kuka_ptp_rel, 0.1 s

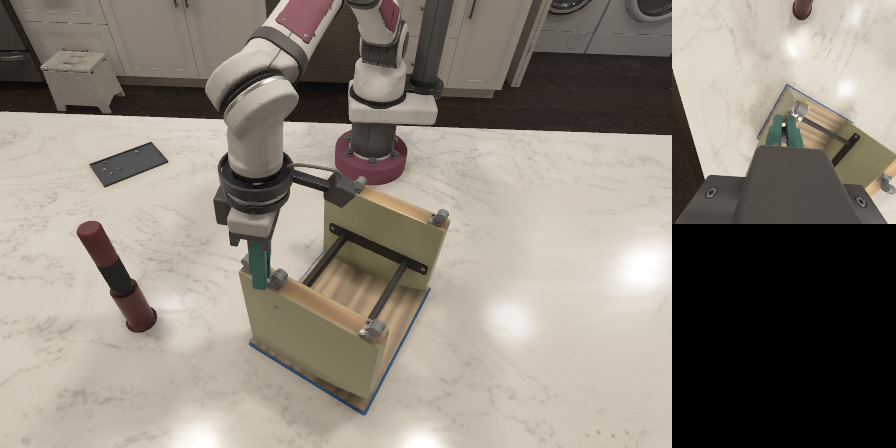R joints 18 47 55 -31 92 52, 493 -176 200, -1 -7 -100, -99 10 0, 6. Camera 796 -96 610, -69 2 -72, -1 100 4

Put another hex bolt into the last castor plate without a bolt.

PTP_REL {A1 -0.05, A2 -0.05, A3 0.15, A4 0.00, A5 -0.12, A6 0.11}
GRIP(21.0)
